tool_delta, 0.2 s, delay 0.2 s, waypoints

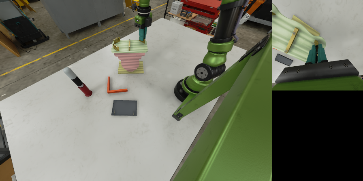R 41 324 588, 0 100 0, 68 0 73, 9. Camera 1291, 0 86 51, 100 0 0

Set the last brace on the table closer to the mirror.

R500500500500500500509
